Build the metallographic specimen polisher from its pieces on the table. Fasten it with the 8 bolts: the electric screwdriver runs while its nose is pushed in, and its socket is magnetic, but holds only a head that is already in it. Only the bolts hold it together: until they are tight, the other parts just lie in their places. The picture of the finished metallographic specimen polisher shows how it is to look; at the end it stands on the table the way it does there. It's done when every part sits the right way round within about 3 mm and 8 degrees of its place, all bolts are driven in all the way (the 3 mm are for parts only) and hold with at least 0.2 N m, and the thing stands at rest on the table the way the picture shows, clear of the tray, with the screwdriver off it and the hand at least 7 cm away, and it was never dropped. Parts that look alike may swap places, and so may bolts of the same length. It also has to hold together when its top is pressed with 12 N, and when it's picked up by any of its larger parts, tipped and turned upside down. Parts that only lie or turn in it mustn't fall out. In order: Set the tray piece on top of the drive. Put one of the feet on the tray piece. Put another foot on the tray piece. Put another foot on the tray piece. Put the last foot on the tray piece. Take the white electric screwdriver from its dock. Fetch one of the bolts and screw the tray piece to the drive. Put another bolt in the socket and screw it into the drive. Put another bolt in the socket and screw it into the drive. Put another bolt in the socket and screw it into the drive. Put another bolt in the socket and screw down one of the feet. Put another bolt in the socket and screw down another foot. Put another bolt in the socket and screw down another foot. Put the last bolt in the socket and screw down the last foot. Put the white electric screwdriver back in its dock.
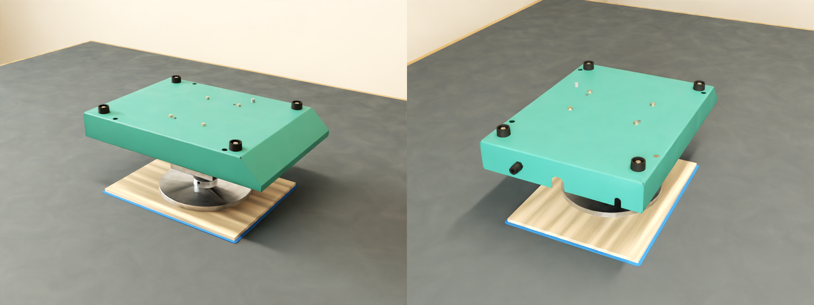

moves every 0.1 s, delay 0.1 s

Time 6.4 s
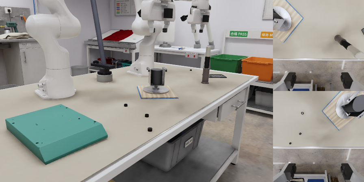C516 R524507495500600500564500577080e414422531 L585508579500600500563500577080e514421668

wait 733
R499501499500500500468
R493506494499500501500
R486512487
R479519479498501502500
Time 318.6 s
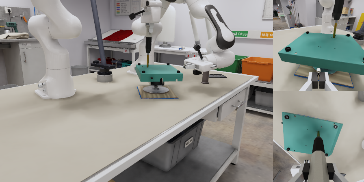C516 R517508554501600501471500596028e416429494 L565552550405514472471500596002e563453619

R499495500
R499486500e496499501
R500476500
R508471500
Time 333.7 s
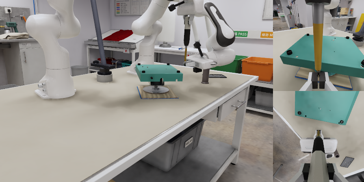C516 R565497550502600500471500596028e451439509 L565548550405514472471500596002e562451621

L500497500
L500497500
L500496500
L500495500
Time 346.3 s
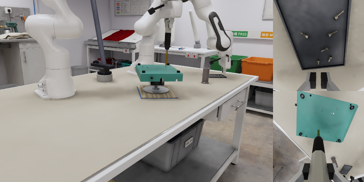C516 R540502543502600501472500596028e422424539 L658579652505600499512500599008e574448643

R503506499 L489509502501502500500
R502506499 L488511501500502500500
R502503500 L492511501
R501502501 L497508501
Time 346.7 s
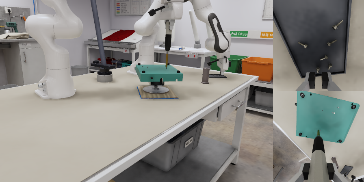C516 R541504542502600501472500596028e423424535 L654582653505600500514500599011e575448643

R500501499 L499505501
R500500500e500500504 L501502500
L500502499
R501499500
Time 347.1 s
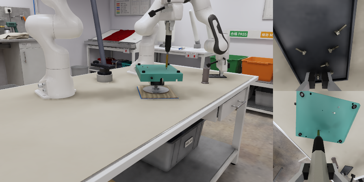C516 R541505543502600501472499596028e424424534 L654585653505600500514500599011e576449643

R501499502e502500490 L500500500500501500497
L500500500500500500507
R500500501 L500500500500500500500
R499500501 L500500500500500500497
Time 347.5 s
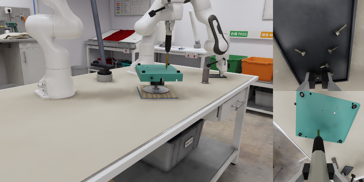C516 R541505543502600501472500596028e424424531 L654585653505600500514500599007e576450643

R499500500
R499499499
R500499498
hold
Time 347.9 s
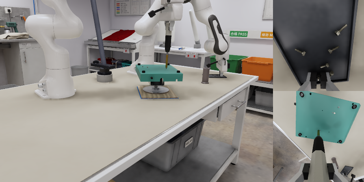C516 R541505543502600501472500596028e423424534 L654585653505600499514500599006e576450643

R501499499
R501499500
hold
R501500501
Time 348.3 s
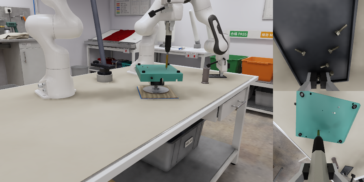C516 R541505543502600501472499596028e424424533 L654585653505600500514500599006e576450643

R500500501e500500496
R500500500 L498495498
R500500500 L496490496
L494490492
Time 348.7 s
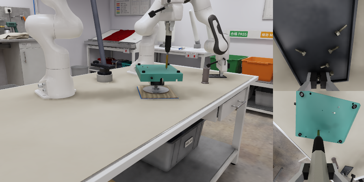C516 R541505543502600501472500596028e424424531 L653585653505600500514500599006e575449643

R500500500 L491497491
R500501500 L492504492
R500501500 L496507496
L500507499
